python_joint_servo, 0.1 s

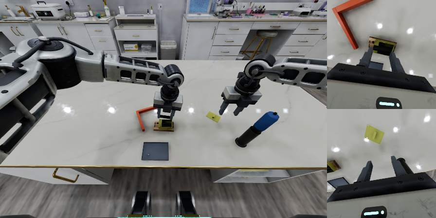R joints 97 60 -107 105 -89 79 -132, 429 -288 876, 0 -1 -100, -7 -100 1, 53. L joints 93 6 -108 83 -87 79 71, 436 -8 842, 1 10 -99, -9 -99 -10, 48. Torso joints 370. Base. Head 0 48. Camera 119 0 1242, 67 0 -74, 0 -100 0
right.servo_j([1.698, 1.049, -1.861, 1.837, -1.558, 1.385, -2.295])
right.gripper.move(0.053)
left.servo_j([1.617, 0.100, -1.881, 1.445, -1.516, 1.376, 1.244])
left.gripper.move(0.048)
torso.move(0.370)
base.move(0.000, 0.000, 0.000)
head.move(-0.001, 0.837)

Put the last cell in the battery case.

right.servo_j([1.698, 1.050, -1.861, 1.838, -1.558, 1.384, -2.295])
left.servo_j([1.586, 0.066, -1.891, 1.399, -1.528, 1.358, 1.260])
left.gripper.move(0.038)
head.move(-0.001, 0.835)
